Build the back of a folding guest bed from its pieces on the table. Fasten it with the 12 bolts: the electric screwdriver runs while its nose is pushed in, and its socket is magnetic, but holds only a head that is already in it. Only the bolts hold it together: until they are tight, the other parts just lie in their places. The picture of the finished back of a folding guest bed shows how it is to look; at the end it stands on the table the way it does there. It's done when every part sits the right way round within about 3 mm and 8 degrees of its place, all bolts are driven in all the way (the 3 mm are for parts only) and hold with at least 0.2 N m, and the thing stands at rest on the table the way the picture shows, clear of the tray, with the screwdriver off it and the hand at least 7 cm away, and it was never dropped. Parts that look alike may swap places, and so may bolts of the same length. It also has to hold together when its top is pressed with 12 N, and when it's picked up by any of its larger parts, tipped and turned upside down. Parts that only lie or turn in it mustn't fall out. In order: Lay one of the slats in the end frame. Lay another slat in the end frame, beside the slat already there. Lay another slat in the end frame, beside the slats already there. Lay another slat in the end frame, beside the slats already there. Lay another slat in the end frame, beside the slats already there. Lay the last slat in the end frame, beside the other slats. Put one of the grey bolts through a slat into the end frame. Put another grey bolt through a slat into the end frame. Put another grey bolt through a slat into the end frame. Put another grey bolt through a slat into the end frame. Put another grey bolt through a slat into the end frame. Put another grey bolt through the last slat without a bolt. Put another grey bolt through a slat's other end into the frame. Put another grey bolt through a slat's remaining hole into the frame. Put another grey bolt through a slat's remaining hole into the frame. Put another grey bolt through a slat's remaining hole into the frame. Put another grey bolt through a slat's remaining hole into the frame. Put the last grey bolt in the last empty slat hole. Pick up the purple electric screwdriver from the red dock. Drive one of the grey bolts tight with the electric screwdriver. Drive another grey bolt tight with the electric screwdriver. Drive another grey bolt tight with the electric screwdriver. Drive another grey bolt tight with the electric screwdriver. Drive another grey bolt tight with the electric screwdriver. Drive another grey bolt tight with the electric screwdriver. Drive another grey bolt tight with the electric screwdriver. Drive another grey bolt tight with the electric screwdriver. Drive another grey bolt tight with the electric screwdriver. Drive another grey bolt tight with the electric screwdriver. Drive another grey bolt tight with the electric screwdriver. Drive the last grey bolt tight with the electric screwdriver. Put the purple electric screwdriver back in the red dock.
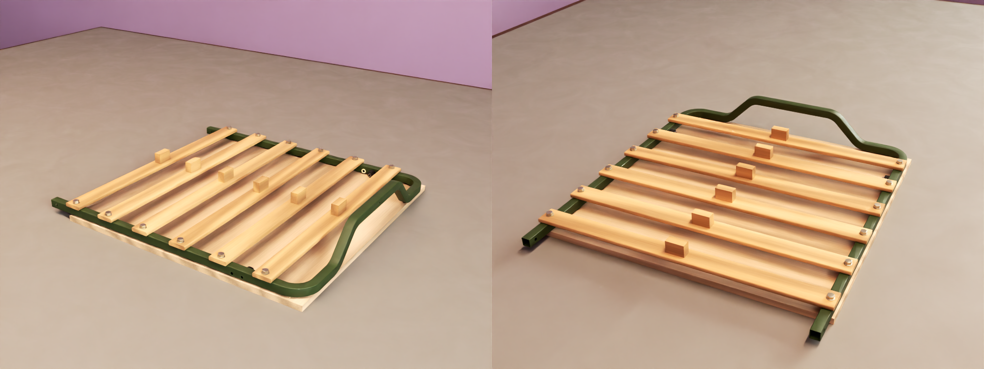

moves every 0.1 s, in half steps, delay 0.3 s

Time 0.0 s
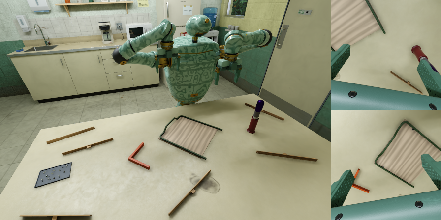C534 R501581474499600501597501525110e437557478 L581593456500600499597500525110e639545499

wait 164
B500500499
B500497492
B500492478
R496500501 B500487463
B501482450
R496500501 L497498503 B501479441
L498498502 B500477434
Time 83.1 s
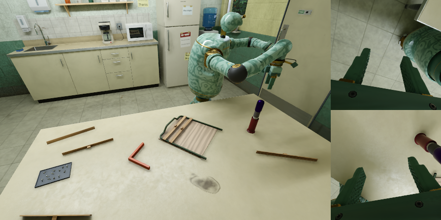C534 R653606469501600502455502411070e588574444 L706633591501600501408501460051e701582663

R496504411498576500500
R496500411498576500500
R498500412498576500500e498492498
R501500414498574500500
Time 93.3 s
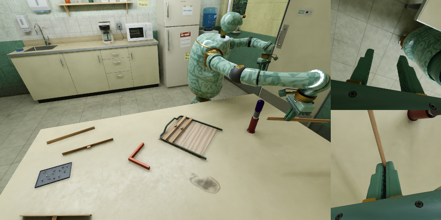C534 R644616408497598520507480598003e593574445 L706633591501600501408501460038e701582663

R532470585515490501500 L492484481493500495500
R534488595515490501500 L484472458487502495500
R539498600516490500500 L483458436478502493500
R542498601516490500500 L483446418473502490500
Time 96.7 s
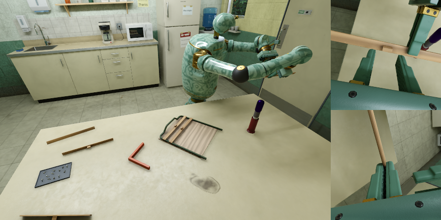C534 R650600485488577563487436576003e587580452 L662592495513564425401501483034e693582593

B470477452
B478482464
B487489477
B494495489
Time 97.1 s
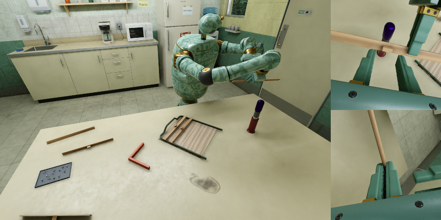C534 R612600472499577564500436577003e546581450 L626592480501564423400501500034e673581571

B496493490
B492485481
B487477468
B483470457
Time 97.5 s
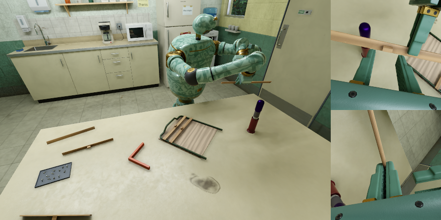C534 R602600469502577564505436577003e533581451 L616592476496564423400500505034e667581565

B480465450
B478462445
B477461443
B478462445
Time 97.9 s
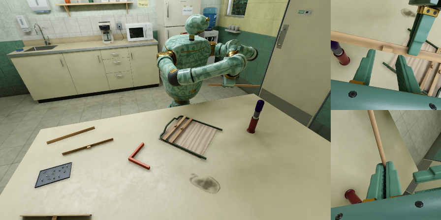C534 R572600459510577563514436576003e502580450 L587592465487564425402501518034e649582546

B480465449
B483470457
B487477468
B492485480
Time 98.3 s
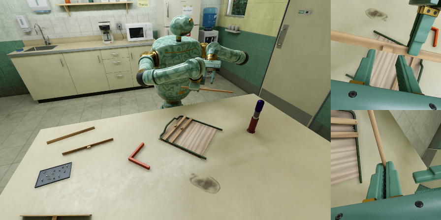C534 R532600452521577560526436572003e462581455 L547592455475564428406501534034e623581525

B496493490
B498492489
B498483478
B497472464
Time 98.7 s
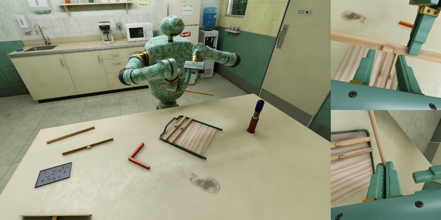C534 R515600452525577559531436570003e445581459 L531592454470564430409501540034e611581518

B495463452
B493456444
B492453439
B492453438
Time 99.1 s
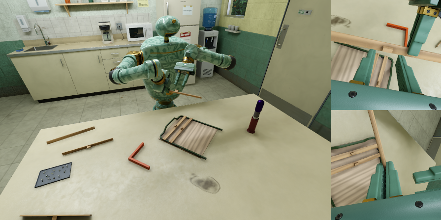C534 R490600448531577556539436567003e421580463 L506592448462564433413501550034e592582504

B493455442
B494460449
B495469460
B497479473
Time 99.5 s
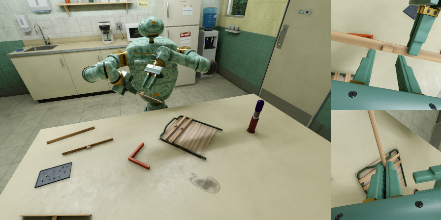C534 R445600449541577549550436558003e381581475 L461592446451564441424501565034e556581485

B499490488
hold
hold
hold
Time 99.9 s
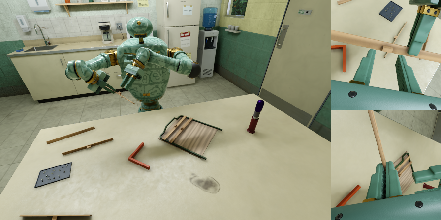C534 R424600452545577545555436554003e362581484 L440592448446564446430501571034e538581478

hold
hold
hold
hold
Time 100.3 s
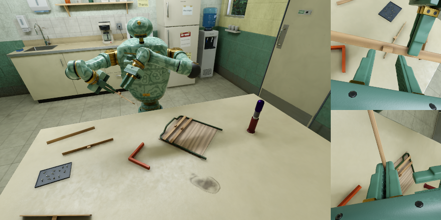C534 R425600452545577545555436554003e362580484 L440592448446564446430501571034e538581478

hold
hold
hold
hold
hold
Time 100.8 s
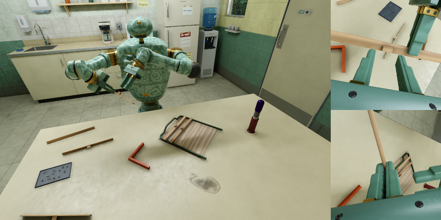C534 R425600452545577546555436554003e363580484 L441592448446564446430501571034e538582478

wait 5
L495504497
L486510491
L480516486
L480520482
L482516486
L490512490500500500500
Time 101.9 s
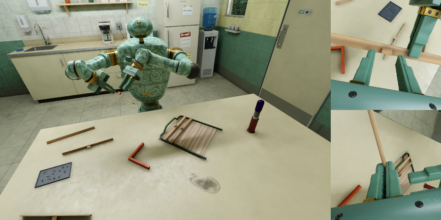C534 R425600452545577546555436554003e363580484 L438595445446564446430501571034e536583478

L495506495
hold
hold
L500500502500500500494
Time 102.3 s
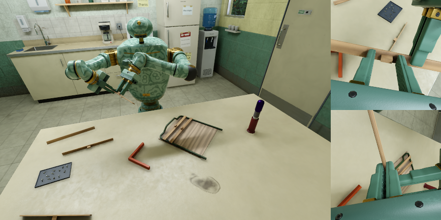C534 R425600452545577546555436554003e363580484 L435598443446565446430501571034e533585477

hold
L500498502500500500494
hold
L500498502500500500494
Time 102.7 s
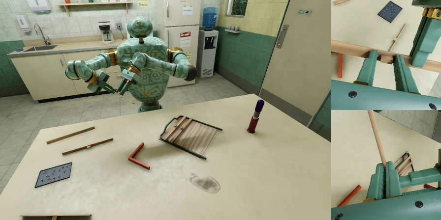C534 R425600452545577546555436554003e363580484 L435598443446565446430501571028e533585477

hold
L502500500500500500494
hold
hold
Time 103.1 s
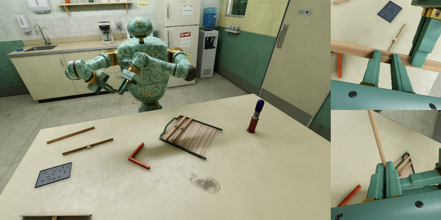C534 R425600452545577545555436554003e363581484 L435598443446565446430501571018e533585477

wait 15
R498498502500500500517
hold
hold
hold
hold
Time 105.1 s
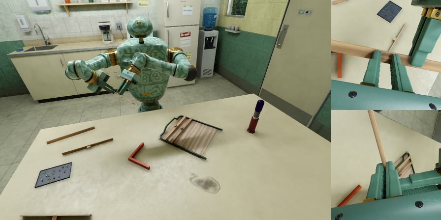C534 R425600452545577545555436554019e363581484 L435598443446565446430500571017e534585477

hold
R500498500500500500540
R495490495500500500540
R487480489500500500532
R471472482498496500500 L502500502500498500500
R454472478494490501500 L507504503502494500500
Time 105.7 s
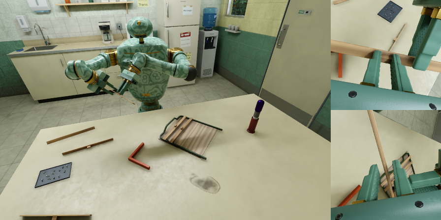C534 R425599451545577546555436554053e363580484 L435598443446565446430501571017e534585477

R434494482486480501500 L529516500508486500500
R420522490480468502500 L556530495517474502500
R410542494477460505500 L577542497523462503500
R404552493475458506500 L592550498525456502500
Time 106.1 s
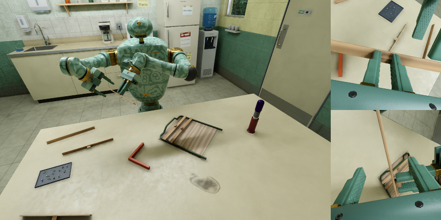C534 R417594447542579545552438559070e362571485 L437599443448565445427499569017e535585478

R403554496474458504500 L598552498527454502500
R403554498474458504500 L598550496529452500500
R405552497474458504500 L598552498531452499500
R407550497475456506500 L598552500529452502500
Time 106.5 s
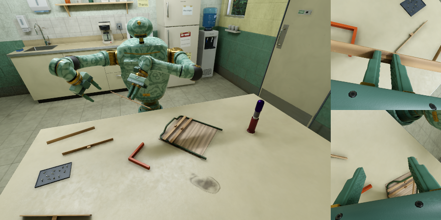C534 R397604445527587541532452581070e354568490 L455609442462574444411487544017e547586481

R405548499475456506500 L601552502529452502500
R404546501474458504500 L601550502529452502500
R405546499474458504500 L599550502529452502500
R408546494474458504500 L599550502529452502500
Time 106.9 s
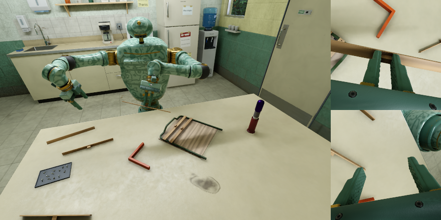C534 R375616444513595529504470595070e344570497 L476620441480585451402480506017e558586487

R412546491475460506500 L597550501529452502500
R414546493477460505500 L591548502529454502500
R427538494480466502500 L589548502529454502500
R446526496484476502500 L591550504527454502500
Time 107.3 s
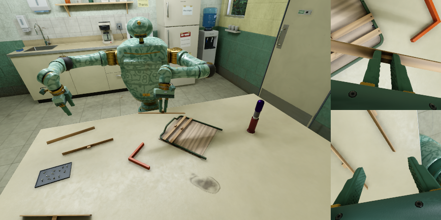C534 R354627443504599513473488595070e334574507 L498632441493594466408481466017e567587494

R469514497490488502500 L591552504527454502500
R490504500496496501500 L587552503525456502500
L568548501518468500500
L542546503512480499500
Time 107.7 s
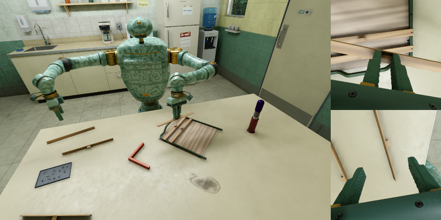C534 R340634442500600500452500588070e330578513 L518643441500599487427491433017e572589499

L519534502506490501500
L504520501
L498508500
hold
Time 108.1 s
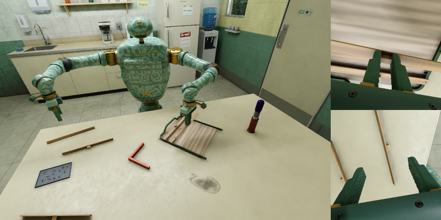C534 R340635442500600499451501587070e330578514 L531654441501600500443501418017e573592500

hold
hold
hold
hold
